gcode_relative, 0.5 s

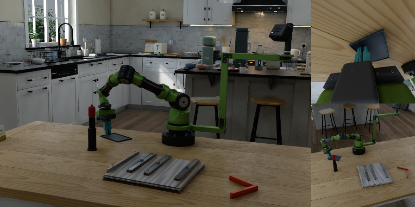R 41 -375 784, 24 24 -94, -70 71 0, 6. Camera 1947 514 1327, -93 -31 -18, -31 95 2

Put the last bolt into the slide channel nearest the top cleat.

G91 G1 X17.8 Y39.8 Z8.2 A0.2 B-0.1 C22.7 S0.1
